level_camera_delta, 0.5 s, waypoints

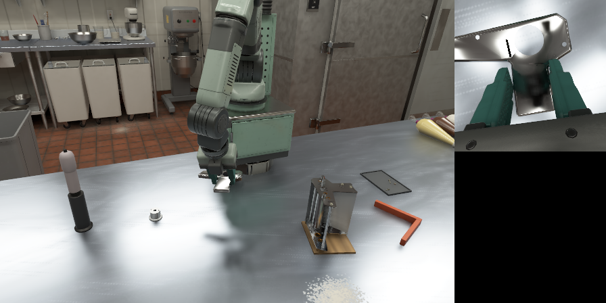R -5 446 735, 16 91 38, 98 -10 -17, 41. Camera 579, 1 44 90, 100 -1 0

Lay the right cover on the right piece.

R578469455495432500490
